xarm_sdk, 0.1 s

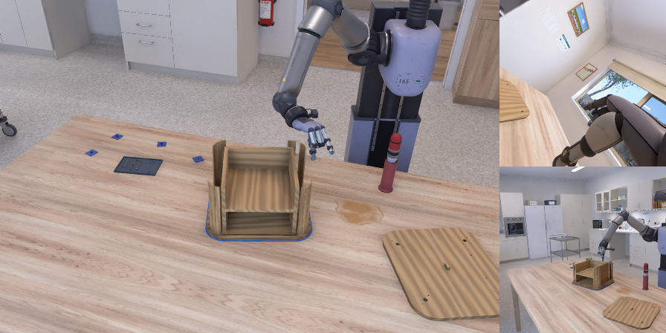R 538 -314 263, 56 32 -77, 67 38 64, 61, tips 13 -11 103, 13 88 104, 5 37 62, -9 34 56. Base. Camera 1574 -441 912, -83 -5 -56, -7 100 1
arm.set_servo_cartesian([537.7, -314.3, 262.9, 140.2, 0.0, 119.8])
arm.set_gripper_position(640)
arm.move_thumb(12.5, -10.7, 103.2)
arm.move_index(13.2, 88.1, 104.2)
arm.move_middle(5.0, 37.0, 62.4)
arm.move_ring(-8.6, 33.8, 55.5)
base.move(0.0, 0.0, 0.0)

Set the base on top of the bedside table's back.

arm.set_servo_cartesian([538.0, -314.6, 262.6, 140.1, 0.0, 119.8])
arm.set_gripper_position(642)
arm.move_thumb(12.6, -10.3, 103.7)
arm.move_index(13.1, 89.3, 104.1)
arm.move_middle(5.3, 36.5, 62.8)
arm.move_ring(-8.8, 33.0, 56.2)
base.move(28.3, 49.0, 3.5)
